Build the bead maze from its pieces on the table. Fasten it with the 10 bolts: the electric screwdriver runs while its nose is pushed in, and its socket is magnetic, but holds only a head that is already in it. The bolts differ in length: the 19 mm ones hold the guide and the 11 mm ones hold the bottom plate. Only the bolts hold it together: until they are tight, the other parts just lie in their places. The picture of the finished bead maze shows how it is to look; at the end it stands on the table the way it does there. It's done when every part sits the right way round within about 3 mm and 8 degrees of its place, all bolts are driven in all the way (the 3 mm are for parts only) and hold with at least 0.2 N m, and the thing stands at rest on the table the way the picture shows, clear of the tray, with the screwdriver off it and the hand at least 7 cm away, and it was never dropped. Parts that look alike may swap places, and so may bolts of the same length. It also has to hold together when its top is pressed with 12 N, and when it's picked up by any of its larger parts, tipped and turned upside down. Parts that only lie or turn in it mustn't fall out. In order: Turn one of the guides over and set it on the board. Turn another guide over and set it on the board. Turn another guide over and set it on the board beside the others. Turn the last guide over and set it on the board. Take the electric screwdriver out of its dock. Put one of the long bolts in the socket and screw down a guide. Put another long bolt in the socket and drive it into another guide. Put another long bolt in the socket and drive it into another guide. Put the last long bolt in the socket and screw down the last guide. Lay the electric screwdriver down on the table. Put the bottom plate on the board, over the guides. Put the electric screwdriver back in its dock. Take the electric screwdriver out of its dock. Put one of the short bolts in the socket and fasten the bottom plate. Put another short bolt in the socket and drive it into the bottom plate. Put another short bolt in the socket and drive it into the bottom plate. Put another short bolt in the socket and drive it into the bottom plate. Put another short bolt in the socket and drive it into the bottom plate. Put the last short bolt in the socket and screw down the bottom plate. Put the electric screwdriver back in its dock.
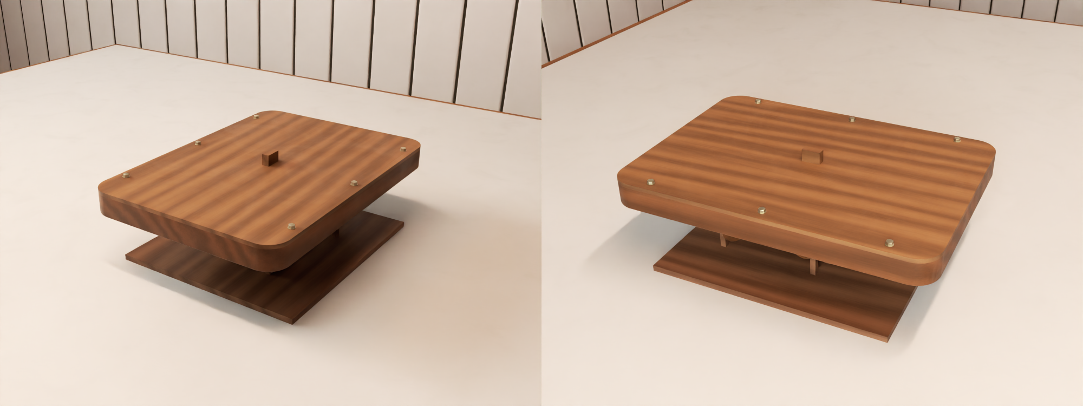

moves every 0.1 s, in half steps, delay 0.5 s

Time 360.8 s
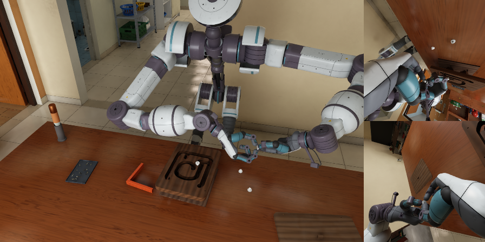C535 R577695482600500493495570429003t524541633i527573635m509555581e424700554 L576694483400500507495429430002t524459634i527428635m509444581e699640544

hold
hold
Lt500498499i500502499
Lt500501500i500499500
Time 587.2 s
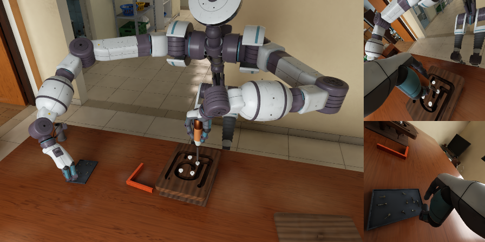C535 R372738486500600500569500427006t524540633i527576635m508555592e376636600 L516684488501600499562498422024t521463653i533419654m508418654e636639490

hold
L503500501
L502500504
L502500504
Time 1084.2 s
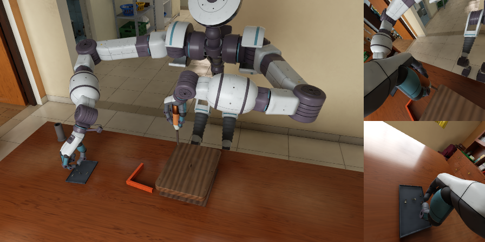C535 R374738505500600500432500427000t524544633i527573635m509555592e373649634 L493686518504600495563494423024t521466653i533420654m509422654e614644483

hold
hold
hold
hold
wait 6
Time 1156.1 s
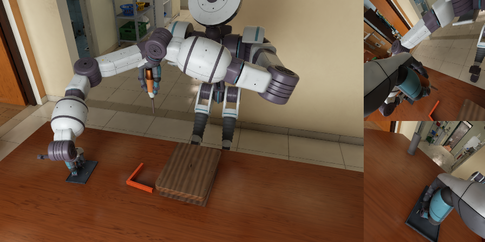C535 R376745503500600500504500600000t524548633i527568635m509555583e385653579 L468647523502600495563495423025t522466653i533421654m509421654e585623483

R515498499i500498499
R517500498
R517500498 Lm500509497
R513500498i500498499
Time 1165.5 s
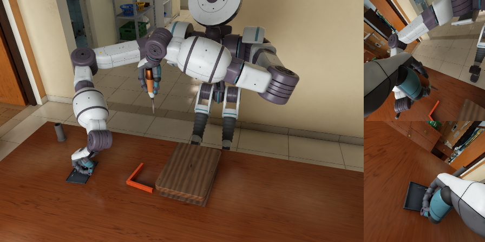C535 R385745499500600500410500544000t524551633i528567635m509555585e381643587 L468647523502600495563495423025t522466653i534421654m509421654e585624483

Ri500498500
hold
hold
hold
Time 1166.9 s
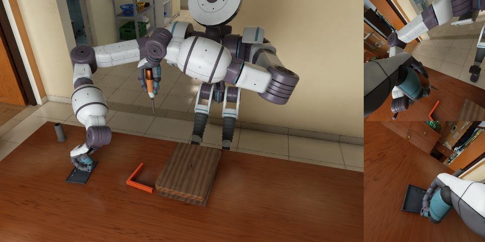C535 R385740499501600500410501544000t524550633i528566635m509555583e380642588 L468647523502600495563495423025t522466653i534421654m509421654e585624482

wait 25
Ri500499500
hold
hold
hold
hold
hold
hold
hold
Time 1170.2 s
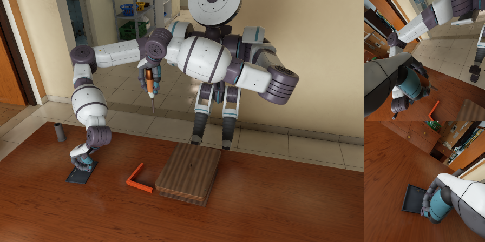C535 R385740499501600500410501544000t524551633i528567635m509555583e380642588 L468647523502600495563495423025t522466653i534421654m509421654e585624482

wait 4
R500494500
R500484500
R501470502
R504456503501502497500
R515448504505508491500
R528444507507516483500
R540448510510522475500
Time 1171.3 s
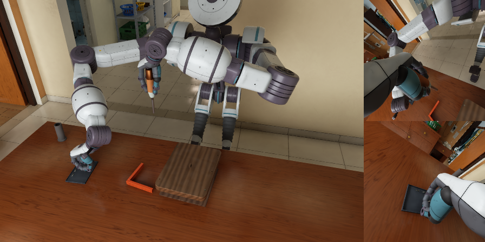C535 R385739499501600500410501544000t524551633i528567635m509555583e380641588 L468647523502600495563495423025t522466653i534421654m509421654e585624483

R549454514512528470500e502486495
R554460516515530466500
R557462517516530464500
R559464516516528464500e504488489
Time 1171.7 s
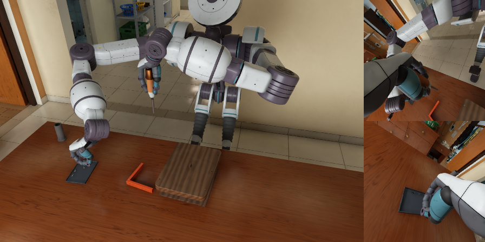C535 R387730500504600501412503547000t524551633i528567635m509555583e379639590 L468647523502600495563495423025t522466653i534421654m509421654e585624482

R558466514517528465500e505478487
R557466513519526466500e507474483 Le500498500
R555468513519524466500e508476485
R553468512519522466500 Le503492501
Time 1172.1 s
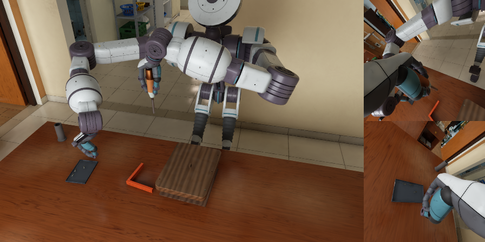C535 R398721503525597506424516564000t524551633i528567635m509555583e379636590 L468647523502600495563495423025t522466653i534421654m509421654e585624482

R554474516520522468500e503502492
R555478518520520468500
R554464510518520469500
R553474514520518468500
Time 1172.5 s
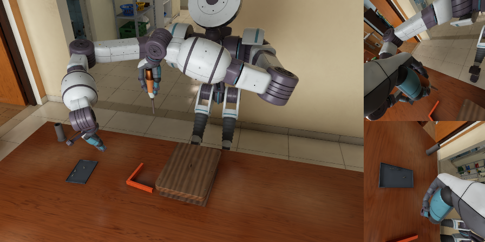C535 R411714507548587509443523579000t524551633i528567635m509555583e380633588 L468647523502600495563495423025t522466653i534421654m509421654e585625482

R556474515522518467500
R556472515522516467500
R554472516522516467500e500512500
R554472516522514467500
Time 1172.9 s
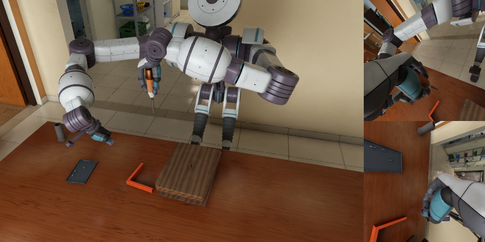C535 R423707509567574511460523589000t524551633i528567635m509555583e381632587 L468647523502600495563495423025t522466653i534421654m509421654e585624482

R555472518521514465500
R557476521523512465500t501502499
R557474522523512465500
R560474522523510465500
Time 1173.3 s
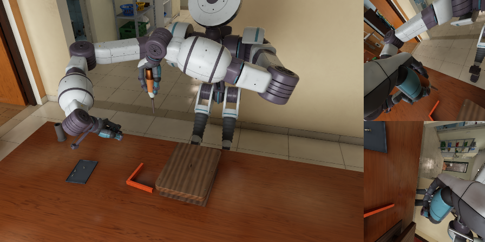C535 R435701513582556511476516596000t524551633i528567635m509555583e381635586 L468647523502600495563495423025t522466653i534421654m509421654e585624482

R560474522523510465500e499520507
R560476524519508466500
R559478521517506470500
R555484518512504479500
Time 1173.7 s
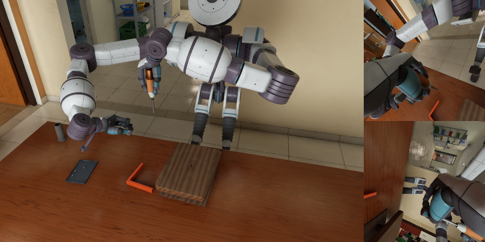C535 R446694516593535510487506599000t524551633i528567635m509555583e380638587 L468647523502600495563495423025t522466653i534421654m509421654e585623483

R549488510507502488500
R540492505
R528496502
R516498501t500502499
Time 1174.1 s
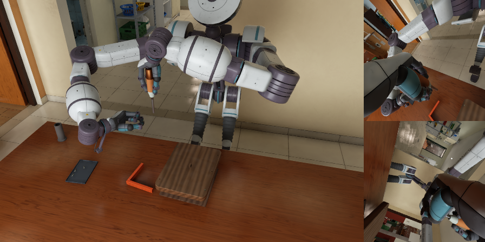C535 R459687521599512508493494600000t524551633i528567635m509555583e380642589 L468647523502600495563495423025t522466653i534421654m509421654e585622483

hold
hold
Ri500498499
hold
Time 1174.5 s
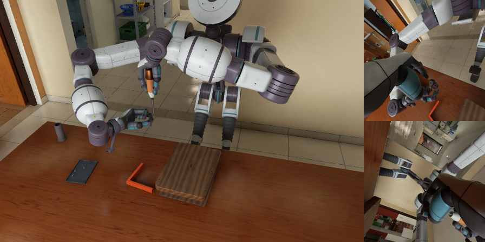C535 R468685523600504507493490599000t524551633i528567635m509555583e380645589 L468647523502600495563495423025t522466653i534421654m509421654e585623483

hold
hold
hold
hold
hold
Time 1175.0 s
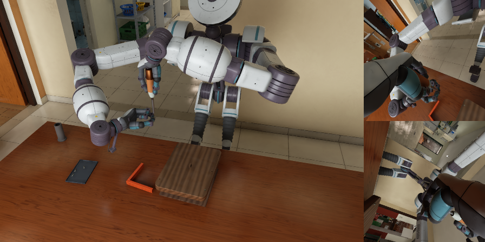C535 R469685523600504507494490599000t524551633i528567635m509555583e380645588 L468647523502600495563495423025t522466653i534421654m509421654e585623483

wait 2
L502502499
L503510496
L502516495
L500514496
L501508497
hold
L501500502
hold
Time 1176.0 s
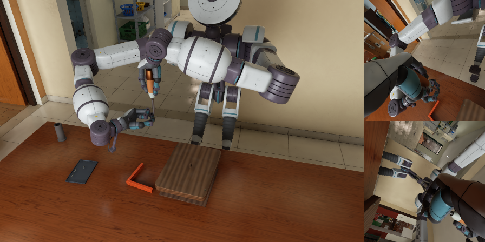C535 R469685523600504507494490599000t524551633i528566635m509555583e380645588 L468648523502600495563495423025t522466653i534421654m509421654e586623483

hold
hold
L500502500
L500508500
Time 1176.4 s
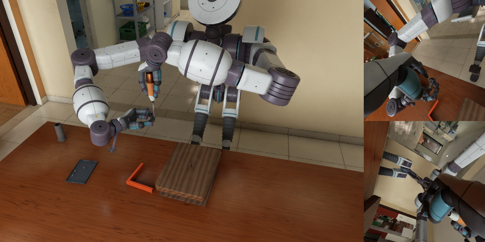C535 R469685523600504507494490599000t524551633i528566635m509555583e380645588 L468651522502600495563495423025t522466653i534421654m509421654e586625482

L500512500
L500510500
L500510500
L501510502
L501508502
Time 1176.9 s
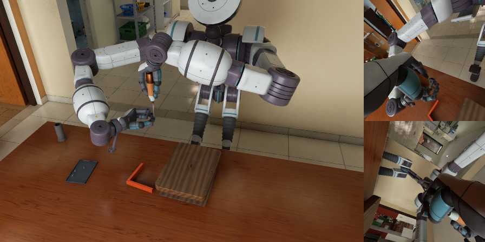C535 R469685523600504507494490599000t524551633i528566635m509555583e380645588 L468651522502600495563495423025t522466653i534421654m509421654e586625482

L500506500
hold
L500506500
L502508499
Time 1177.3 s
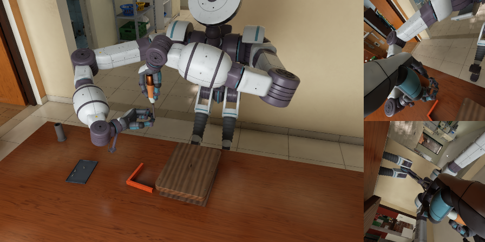C535 R469685523600504507494490599000t525551633i528567635m509555583e380645588 L468654522502600495563495423025t522466653i534421654m509421654e586626482

hold
L500506500
L500506500
Rt498502499 L500508500i498512496
Lm500509497
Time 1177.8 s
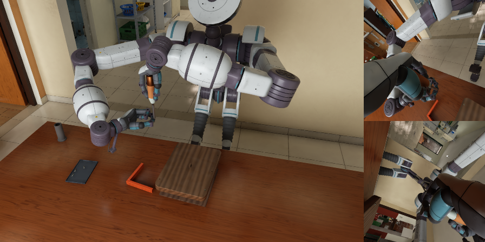C535 R469685523600504507494490599000t526551633i528567635m509555583e380645588 L468654523502600495563495423025t522466653i534421654m509421654e587627482

L500508500
hold
hold
L500508500
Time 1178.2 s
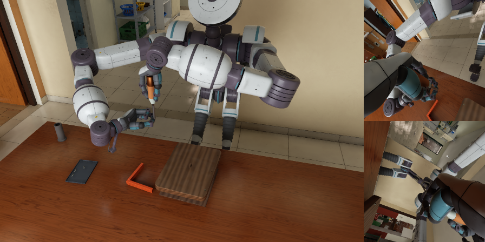C535 R469685523600504507494490599000t526551633i528567635m509555583e380645588 L468655523502600495563495423025t522466653i534421654m509421654e587627482

hold
hold
hold
hold
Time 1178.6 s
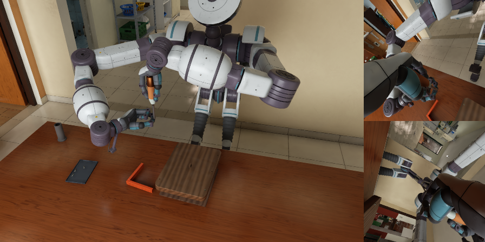C535 R469685523600504507494490599000t526551633i528567635m509555583e380645588 L468655523502600495563495423025t522466653i534421654m509421654e587627482

hold
hold
Le499516498
L502502499
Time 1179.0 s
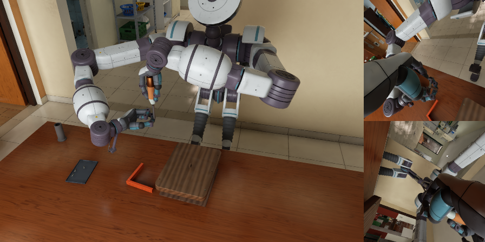C535 R469685523600504507494490599000t526551632i528567636m509555583e380645588 L468655523502600495563495423025t522466653i534421654m509421654e587627482

L499496498
R500494500500500500500 L499488498
L500490500
L501494502
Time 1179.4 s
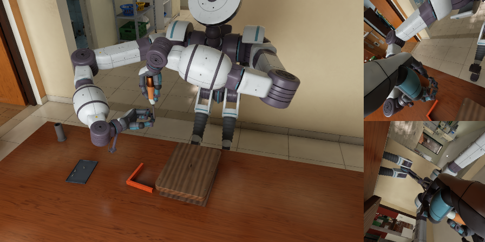C535 R469685523600504507494490599000t526551632i528567635m509555583e380645588 L468655523502600495563495423025t522466653i534421654m509421654e587627482

hold
L500502500
L500508500
L500510500
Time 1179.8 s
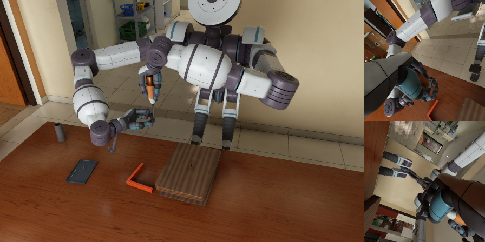C535 R469685523600504507494490599000t526551632i528567636m509555583e380646588 L468654522502600495563495423025t522466653i534421654m509421654e586628482

L502510499
L502508499
hold
L500500500
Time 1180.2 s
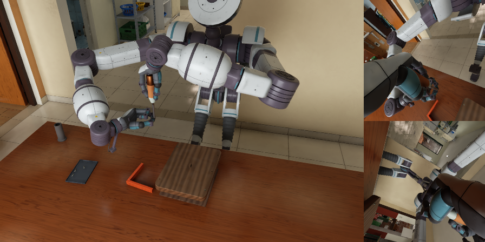C535 R469685523600504507494490599000t525551633i528567635m509555583e380646589 L468654523502600495563495423025t522466653i534421654m509421654e586628482

Ri501497498 L500494500
L500486500
L500478500
L500472500
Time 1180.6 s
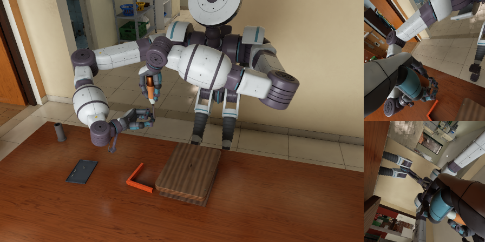C535 R469685523600504507494489599000t526551633i528567635m509555583e380646588 L468655523502600495563495423025t522466653i534421654m509421654e586629482

L500470500
Rt501502499i500498499 L501478502
hold
hold
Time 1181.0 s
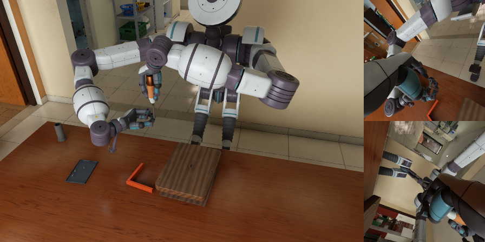C535 R469685523600504507494490599000t525551632i528567635m509555583e380646588 L468654523502600495563495423025t522466653i534421654m509421654e586628482

hold
hold
hold
hold
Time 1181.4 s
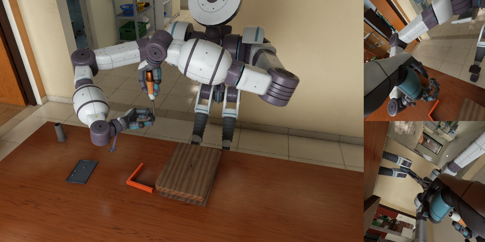C535 R469684523600504507494490599000t524551633i528566635m509555583e380646589 L468649522502600495563495423025t522466653i534421654m509421654e586625482

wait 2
L501492497
R498500501 L499488494
R488502499 L500490482500498500500
R472504498 L501500466500496500500
R446510495493498503500 L503516441501492502500
R426518493484496508500 L505534422501490502500
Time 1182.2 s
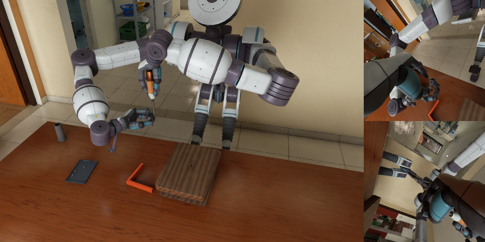C535 R469685523600504507494490599000t524551633i528566635m509555583e380646589 L468649523502600495563495423025t522466653i534421654m509421654e586625482

R413528489468494517500e494486514 L508546410501488502500
R407536487454490524500 L509552407501488502500
R404538489443484529500 L510554406501486502500
R405542492439478534500e489476528 L512554410500486500500
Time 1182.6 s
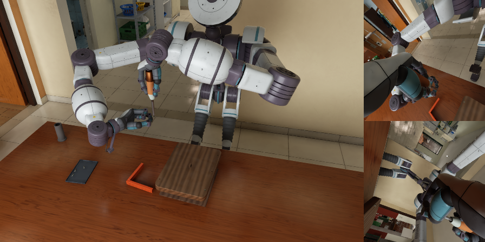C535 R465685523600504507494490599000t524551633i528566635m509555583e380646589 L468648518502600495565495424025t522466653i534421654m509421654e586625482

R408544493436474537500 L513554412499488498500e520526499
R409544495437470539500 L517556410497488499500
R409540495438466541500 L517554410497488499500
R411544499442464541500 L517562416499488498500
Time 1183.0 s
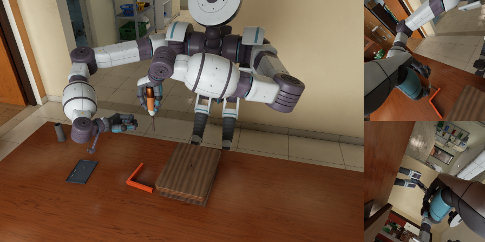C535 R447692520598518509488514598000t524551633i528566635m509555583e379644592 L469658499501600496571497430025t522466653i534421654m509421654e591631482

R414542497445460542500 L513556430499490498500
R417542498448456545500 L510550446497492499500m499510496
R420542499452454548500 L506544471497496499500
R422542500454454548500 L505538487
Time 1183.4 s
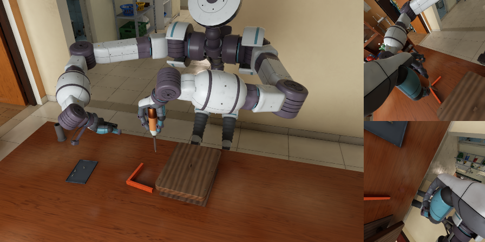C535 R428702519588545513464548580000t524551633i528566635m509555583e376639599 L472669481501600496577497436025t522466653i534421654m509421654e596637481

R426544498460454550500t501500500i500500499m500500502 L501526497
R428544499463452553500t500496500i499504500m500499506e494500556 L500514500
R432544497469452555500t500493500i499506500m499499509 L500506500e500498500
R439544498473454555500t500493501i499506501m500498505e498510547
